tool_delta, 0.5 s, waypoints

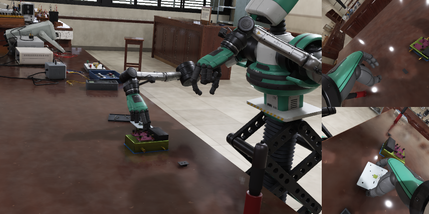R -38 522 1613, 9 99 9, 42 5 -91, 79, tips 16 -1 125, 23 98 125, 6 89 125, -10 42 57, -21 42 52. L 157 262 1213, 0 100 0, 93 0 36, 31, tips 15 -24 124, 24 -69 125, 6 -70 125, -10 -41 66, -21 -39 60. Base. Camera 540, 2 26 97, 100 -8 0

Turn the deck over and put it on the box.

R500500500500500500507t500497500i500504500m500505500r499499500l500500500 L500500500500500500501t500500500i500500500r500500499l500500499 B500500500
